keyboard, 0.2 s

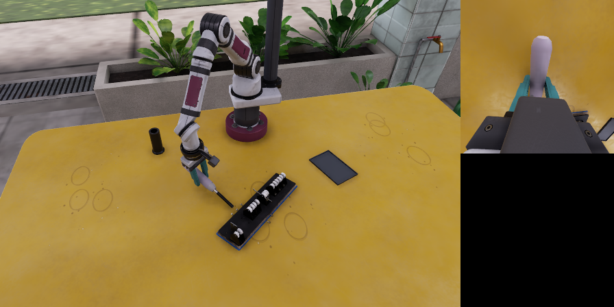R -114 809 756, 7 99 15, 67 -16 72, 29. Camera 860, -2 68 73, 100 2 0

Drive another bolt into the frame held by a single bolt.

> d3 f4 x29
